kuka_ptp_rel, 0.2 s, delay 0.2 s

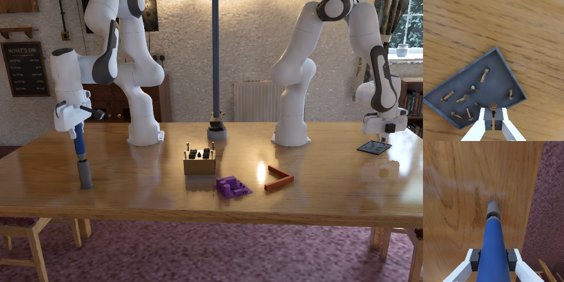R joints -7 3 -2 135 0 43 -99, 561 -438 213, 0 0 -100, 100 0 0, 33. L joints -47 19 -24 152 38 13 -90, 134 751 40, 0 0 -100, -30 95 0, 3. Camera 1678 177 585, -93 -12 -34, -11 99 -4

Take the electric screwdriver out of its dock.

R: PTP_REL {A1 0.06, A2 -2.94, A3 -0.02, A4 -2.95, A5 -0.13, A6 5.90, A7 0.13}
R: GRIP(0.0)
L: GRIP(0.0)
